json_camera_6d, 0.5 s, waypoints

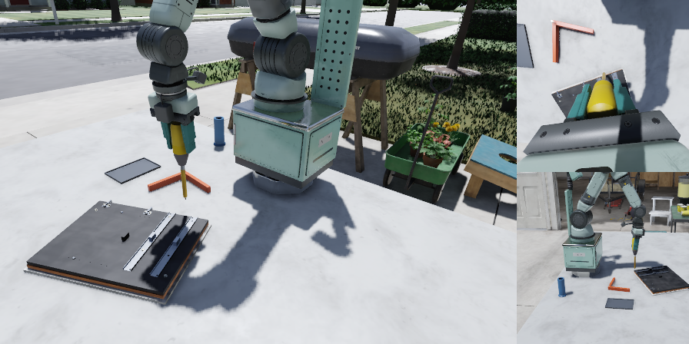R -179 -65 756, 2 81 59, 92 22 -33, 39. Camera 527, 3 -88 -48
{"arm": {"position": [-0.179, -0.065, 0.756], "rotation": [0.391, -0.550, 0.738, 0.920, 0.216, -0.327], "gripper": 0.039}}

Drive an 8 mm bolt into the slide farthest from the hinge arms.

{"arm": {"position": [-0.157, -0.023, 0.730], "rotation": [0.391, -0.550, 0.738, 0.920, 0.214, -0.328], "gripper": 0.030}}
